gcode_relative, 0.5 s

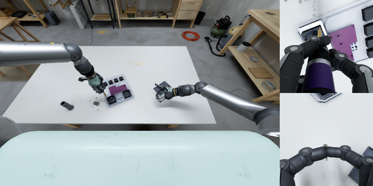R 477 -132 85, 18 75 -64, 98 -17 7, 0, tips 0 -8 128, 23 92 138, 0 5 130, -23 89 140. L 497 281 173, 7 -4 -100, 100 -1 7, 24, tips 0 10 144, 23 -3 147, 0 -31 146, -23 9 140. Base. Head 0 60. Camera 121 0 750, 50 0 -87, 0 -100 0

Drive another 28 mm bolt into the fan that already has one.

T1 G91 G1 X17.6 Y43.0 Z-12.3 A30.8 B-1.6 C-7.9 S0.1
T2 G91 G1 X0.0 Y0.0 Z0.0 A0.0 B0.0 C0.0 S9.2
